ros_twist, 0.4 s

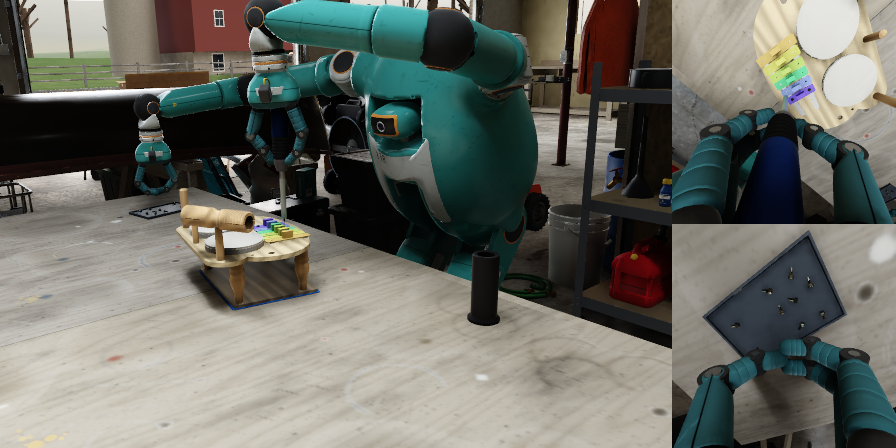R 504 -552 39, 0 -1 -100, 94 -35 0, 0, tips 0 -5 128, 12 4 129, -12 4 130. L 528 108 218, -5 2 -100, 69 -72 -5, 17, tips 0 17 145, 12 -18 146, -12 -16 147. Base. Camera 1105 1008 383, -59 -76 -26, -79 62 -3

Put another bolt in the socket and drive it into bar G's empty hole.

right_twist: {linear: {x: 0.000, y: 0.000, z: 0.000}, angular: {x: 0.00, y: 0.00, z: 0.00}}
right_gripper: {position: 0.000}
right_thumb: {thumb_x: 0.000, thumb_y: 0.000, thumb_z: 0.000}
right_index: {index_x: 0.000, index_y: 0.000, index_z: 0.000}
right_middle: {middle_x: 0.000, middle_y: 0.000, middle_z: 0.000}
left_twist: {linear: {x: 0.012, y: 0.010, z: -0.008}, angular: {x: 0.00, y: 0.00, z: 0.00}}
left_gripper: {position: 0.002}
left_thumb: {thumb_x: 0.000, thumb_y: 0.000, thumb_z: 0.000}
left_index: {index_x: 0.000, index_y: 0.000, index_z: 0.000}
left_middle: {middle_x: 0.000, middle_y: 0.000, middle_z: 0.000}
cmd_vel: {linear: {x: 0.000, y: 0.000}, angular: {z: 0.000}}
